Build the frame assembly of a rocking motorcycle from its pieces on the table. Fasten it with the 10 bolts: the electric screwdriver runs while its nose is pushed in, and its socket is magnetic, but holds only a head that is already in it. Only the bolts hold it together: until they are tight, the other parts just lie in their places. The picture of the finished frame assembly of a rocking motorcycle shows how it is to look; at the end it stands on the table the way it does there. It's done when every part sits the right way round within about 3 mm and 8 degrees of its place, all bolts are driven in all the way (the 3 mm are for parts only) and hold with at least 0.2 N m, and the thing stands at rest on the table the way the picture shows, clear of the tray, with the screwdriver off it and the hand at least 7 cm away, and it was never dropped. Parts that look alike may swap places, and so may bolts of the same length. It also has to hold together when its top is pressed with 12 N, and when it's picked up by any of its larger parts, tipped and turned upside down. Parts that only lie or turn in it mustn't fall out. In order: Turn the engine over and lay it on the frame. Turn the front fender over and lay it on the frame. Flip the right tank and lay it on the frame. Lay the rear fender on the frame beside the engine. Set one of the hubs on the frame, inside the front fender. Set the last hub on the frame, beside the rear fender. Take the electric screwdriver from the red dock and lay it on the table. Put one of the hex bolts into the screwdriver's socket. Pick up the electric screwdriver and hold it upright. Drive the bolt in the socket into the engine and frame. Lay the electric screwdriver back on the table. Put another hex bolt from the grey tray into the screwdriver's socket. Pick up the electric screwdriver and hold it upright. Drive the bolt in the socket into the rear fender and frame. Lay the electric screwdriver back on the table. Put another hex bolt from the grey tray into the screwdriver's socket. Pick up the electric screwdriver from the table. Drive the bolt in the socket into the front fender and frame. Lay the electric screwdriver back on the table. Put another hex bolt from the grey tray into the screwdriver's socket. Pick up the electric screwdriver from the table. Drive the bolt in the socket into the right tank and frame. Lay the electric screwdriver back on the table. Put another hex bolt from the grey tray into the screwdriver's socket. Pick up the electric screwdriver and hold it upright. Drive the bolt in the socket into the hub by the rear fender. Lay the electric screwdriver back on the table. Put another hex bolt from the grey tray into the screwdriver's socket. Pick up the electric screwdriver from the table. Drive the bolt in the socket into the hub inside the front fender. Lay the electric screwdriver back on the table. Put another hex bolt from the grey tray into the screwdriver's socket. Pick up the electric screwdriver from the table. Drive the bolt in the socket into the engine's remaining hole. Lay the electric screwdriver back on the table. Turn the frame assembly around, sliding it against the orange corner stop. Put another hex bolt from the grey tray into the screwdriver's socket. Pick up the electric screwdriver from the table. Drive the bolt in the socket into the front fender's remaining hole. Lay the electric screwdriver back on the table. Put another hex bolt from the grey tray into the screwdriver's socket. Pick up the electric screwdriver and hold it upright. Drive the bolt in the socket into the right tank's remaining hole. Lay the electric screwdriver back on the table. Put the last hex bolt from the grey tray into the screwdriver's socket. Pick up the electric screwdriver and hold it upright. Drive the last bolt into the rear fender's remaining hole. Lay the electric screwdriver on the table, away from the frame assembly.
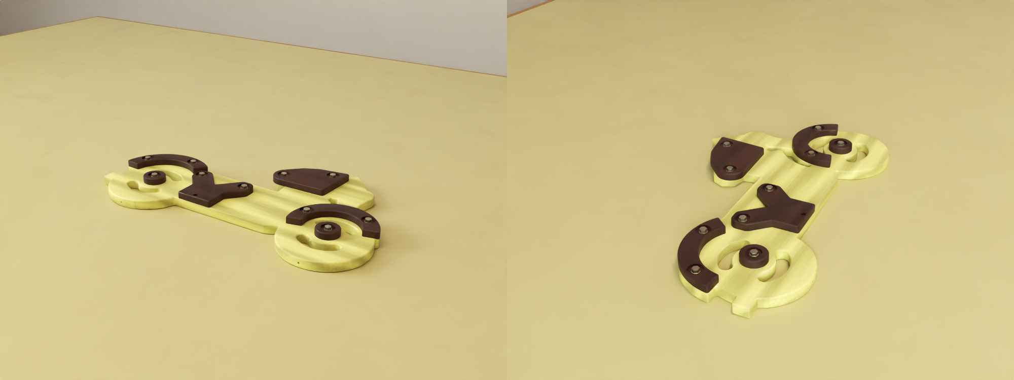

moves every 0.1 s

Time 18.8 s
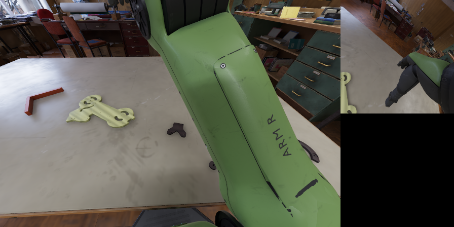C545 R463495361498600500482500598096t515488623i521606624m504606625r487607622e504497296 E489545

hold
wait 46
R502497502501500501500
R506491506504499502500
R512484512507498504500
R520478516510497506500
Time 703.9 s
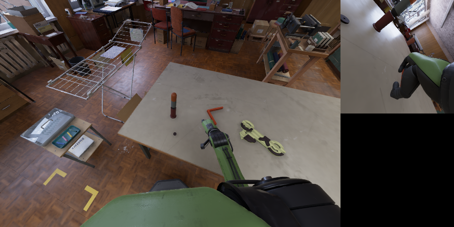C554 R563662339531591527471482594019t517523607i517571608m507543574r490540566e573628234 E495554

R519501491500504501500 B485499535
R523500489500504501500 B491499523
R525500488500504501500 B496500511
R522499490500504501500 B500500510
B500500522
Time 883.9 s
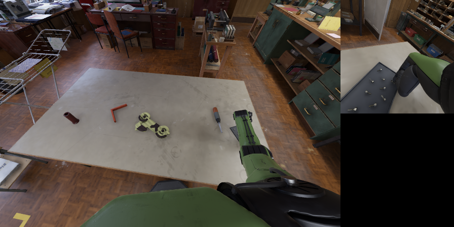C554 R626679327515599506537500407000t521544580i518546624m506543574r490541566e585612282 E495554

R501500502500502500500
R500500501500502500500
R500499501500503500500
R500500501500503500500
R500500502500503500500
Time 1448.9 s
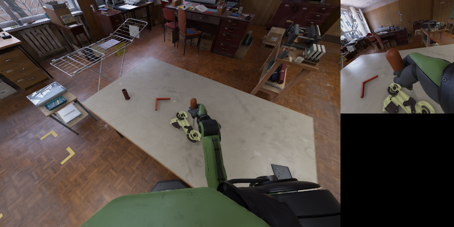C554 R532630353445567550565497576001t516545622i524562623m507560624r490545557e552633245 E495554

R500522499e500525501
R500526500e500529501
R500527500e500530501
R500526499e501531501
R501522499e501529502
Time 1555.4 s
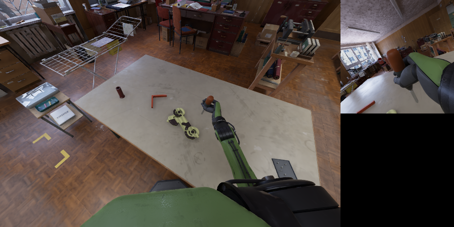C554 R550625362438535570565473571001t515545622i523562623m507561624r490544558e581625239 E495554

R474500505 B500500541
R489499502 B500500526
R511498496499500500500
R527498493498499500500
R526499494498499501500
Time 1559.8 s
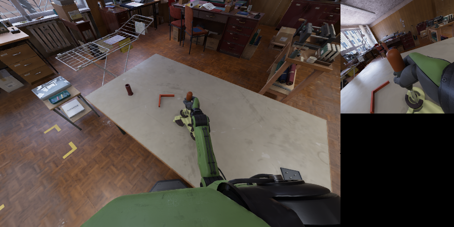C554 R526635375439549562568492573001t515545622i523562623m506561624r490544558e546632257 E495554

hold
hold
hold
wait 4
Rm499491496
hold
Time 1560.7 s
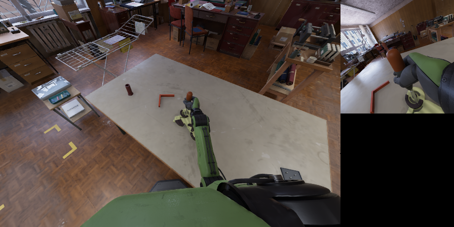C554 R526635375439549562568492573001t515545622i523562623m506561624r490544558e546632257 E495554

hold
hold
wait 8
Ri500496500
hold
hold
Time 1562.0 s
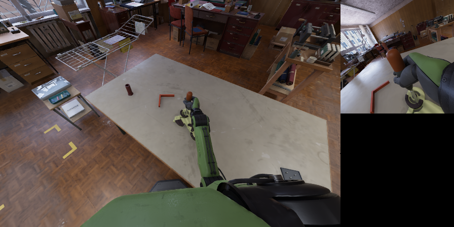C554 R526635375439549562568492573002t515545622i524563624m506561624r490544558e546632257 E495554

Rt499520490i499495498
hold
R501500499
R501503498
R501505498
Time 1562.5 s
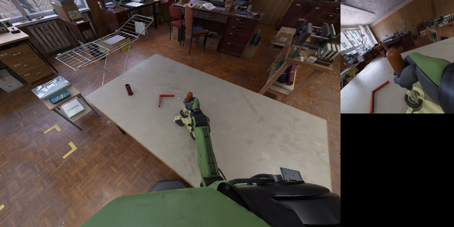C554 R527636375439549563568492573001t515546622i523562623m506561624r490544558e546632256 E495554

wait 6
Rt499519491
hold
hold
hold
hold
hold
Rm500491495
hold
Rt499520490
Ri500496500
hold
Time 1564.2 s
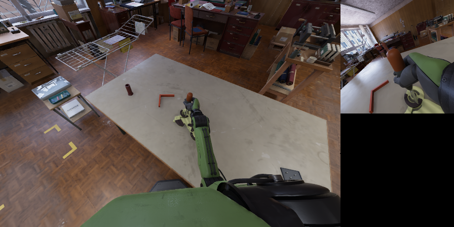C554 R527637375439549563568492573001t515546622i523563623m507560623r490544558e546632256 E495554

Rt499519491
hold
hold
hold
Rm499492496
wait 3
Ri499494498
hold
hold
Ri499496499
hold
hold
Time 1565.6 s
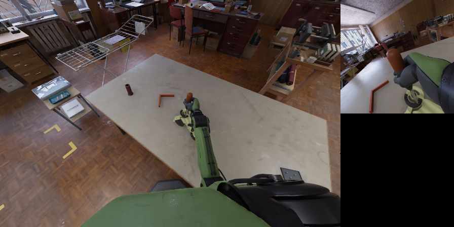C554 R527637375439549563568492573001t515546622i523562623m507561623r490544558e546632256 E495554

hold
Rt499520490
hold
hold
Rt499519491
hold
R500499499
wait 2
R500500499
R500502499
hold
R501501499r500499499
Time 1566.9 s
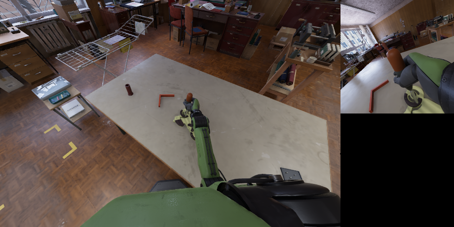C554 R527637375439549563568492573001t515546622i523562623m507561623r490544558e546632256 E495554

hold
hold
Rm499491496
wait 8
Rt498519490
hold
Rt498519491
Rt498518491
hold
hold
Rt498519491
hold
Rt498518491
hold
Rt498519491i500496499
hold
hold
hold
hold
R499499501t497519491
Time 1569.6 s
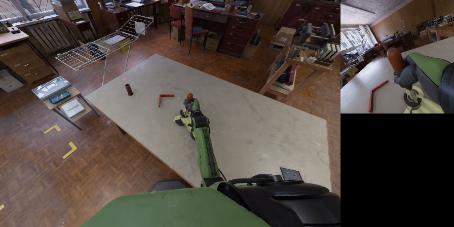C554 R527638375439549563568492573000t515546622i523562623m506561624r490544558e547632256 E495554

R499497501
R500496500
hold
hold
R501498500
R501499500
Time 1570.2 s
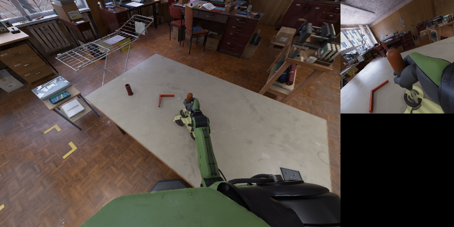C554 R527637375439549562568492573001t515546622i523562623m506560624r490544558e546632256 E495554

R501500500
R500501500
R500502500
hold
Rt498519491
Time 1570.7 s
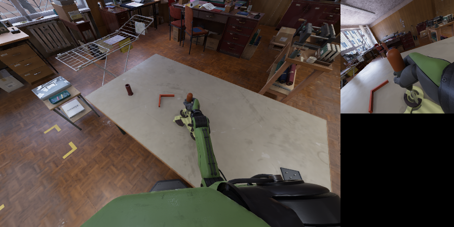C554 R527637375439549563568492573001t515546622i523562623m506560624r490544557e547632256 E495554

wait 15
Rm499491495
hold
hold
hold
Rr500499499
hold
hold
hold
hold
hold
hold
R500498500
R500496500
R500496500
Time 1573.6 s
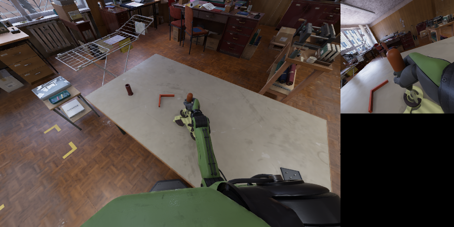C554 R527637375439549562568492573001t515546622i523562623m506560623r490545557e547632256 E495554

hold
R499497500
hold
R499500501
R500501500
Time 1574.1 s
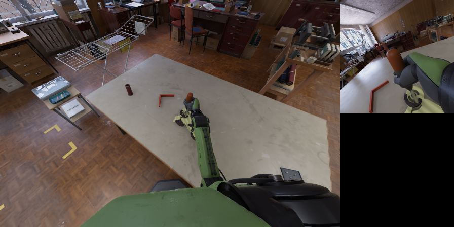C554 R527637375439549562568492573001t515545622i523562623m506560623r490545557e546632256 E495554

R500501500
hold
hold
hold
hold
hold
hold
hold
hold
hold
hold
hold
hold
Rt497519491
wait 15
R500498499
R500497499
R501497500
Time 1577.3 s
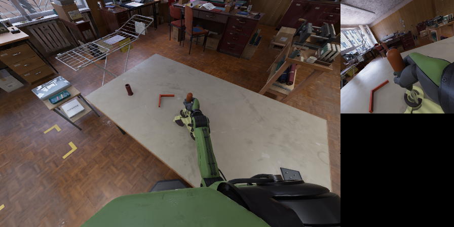C554 R527637375439549562568492573001t515545622i523562623m506560623r490545557e546632256 E495554

hold
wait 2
R500500499
R500501499
R500502499
hold
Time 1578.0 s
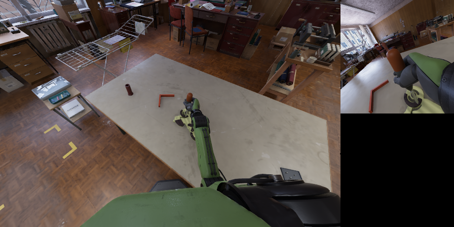C554 R527637375439549563568492573001t515545622i523562623m506560623r490545557e546632256 E495554

hold
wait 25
R500499501
R501497501
hold
R500496501
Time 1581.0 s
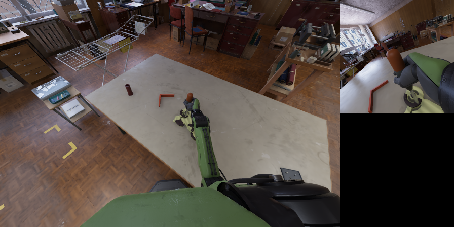C554 R527637375439549562568492573001t515545622i523562623m506560623r490545557e547632256 E495554

R500497501
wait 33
R500499499
hold
hold
R500500499
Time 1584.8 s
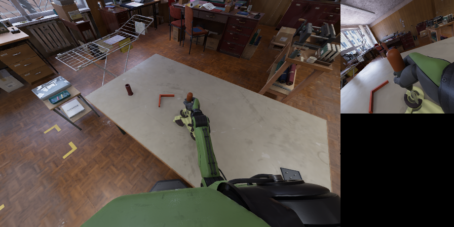C554 R527637375439549563568492573001t515545622i523562623m506560623r490545557e547632256 E495554

R500502499
hold
hold
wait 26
R501500500
R501503500
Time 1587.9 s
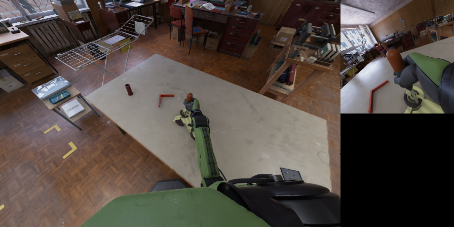C554 R527638375439549563568492573001t515545622i523562623m506560623r490545557e547632256 E495554

R500505500t497520490
R500506499
R500505499t497519491
R501506499r500499499
R500506500
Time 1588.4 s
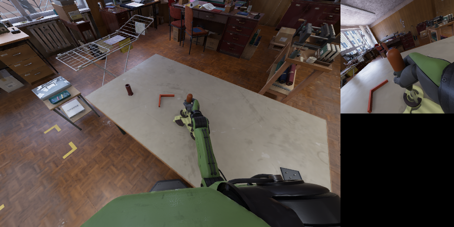C554 R527640376439548563568491573001t515545622i523562623m506560623r490545557e547632256 E495554

R500507500
R500507500
R500507499
R500507499
R500508500
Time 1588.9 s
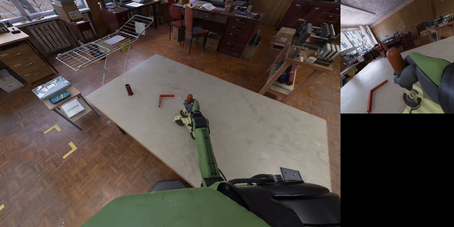C554 R527640376439548563568491573001t515545622i523562623m506560623r490545557e547632256 E495554

R500508500t496519491
hold
R500508499
hold
hold
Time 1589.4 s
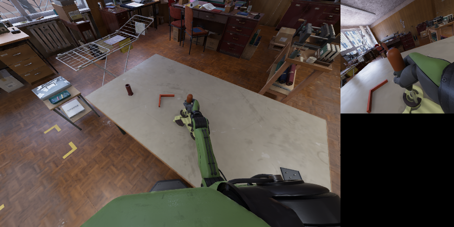C554 R527640376439548563568491573001t515545622i523562623m506560623r490545557e547632256 E495554

hold
R499508500
Rm500492496
R500509499
hold
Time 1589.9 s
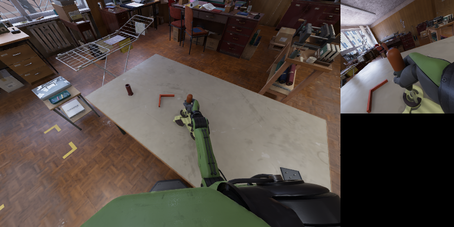C554 R527641376439548563568491573001t515545622i523562623m506560623r490545557e547632256 E495554

hold
R499508500
hold
R499509500
hold
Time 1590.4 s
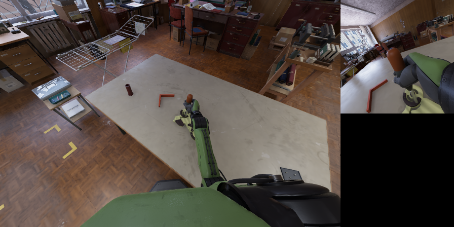C554 R527641376439548563568491573001t515545622i523562623m507560623r490545557e547632256 E495554

hold
R500509500
R500510500
hold
hold
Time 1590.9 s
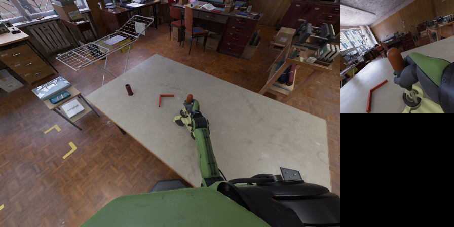C554 R527641376439548563568491573001t515546622i523562623m507560623r490545557e547632256 E495554

hold
hold
hold
R499510499
hold
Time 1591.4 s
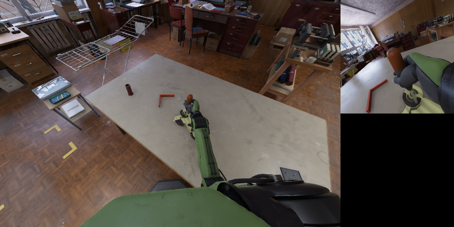C554 R527641376439548563568491573001t515546622i523562623m507560623r490545557e547632256 E495554

hold
hold
Rt495519490
hold
hold
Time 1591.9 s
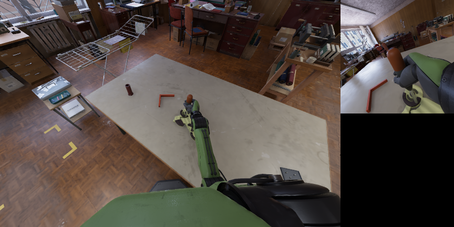C554 R527641376439548563568491573000t515546622i523562623m507560623r490545557e547632256 E495554

hold
hold
hold
R499509500
Rt495519491
